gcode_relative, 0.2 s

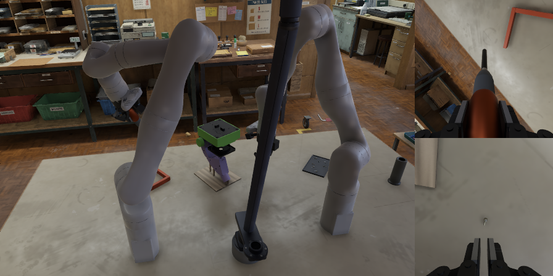R 372 -169 81, 0 0 -100, 63 -78 0, 8. L 429 350 331, 55 -14 -82, -58 64 -50, 34. Camera -644 199 813, 86 -11 -50, -14 -99 -3

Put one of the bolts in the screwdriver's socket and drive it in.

T1 G91 G1 X-1.0 Y-0.3 Z-14.5 A0.1 B-0.1 C-8.8 S9.0
T2 G91 G1 X0.0 Y0.0 Z0.0 A0.0 B0.0 C0.0 S0.0
